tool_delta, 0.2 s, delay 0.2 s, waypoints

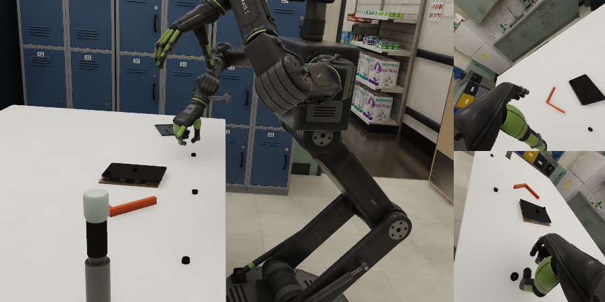R -99 463 1436, 0 100 -1, -63 0 -78, 15, tips 17 26 106, 17 68 108, 7 43 74, -10 40 66, -21 39 59. L -87 138 1044, 1 100 0, 98 0 21, 96, tips 15 12 123, 21 -106 124, 4 -106 125, -13 -107 122, -28 -104 102. Base. Camera 507, 2 31 95, 100 -7 0

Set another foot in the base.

R501476504501500499501t500499500i500500500m500500498r500500500l500500500 L500500500 B500499501
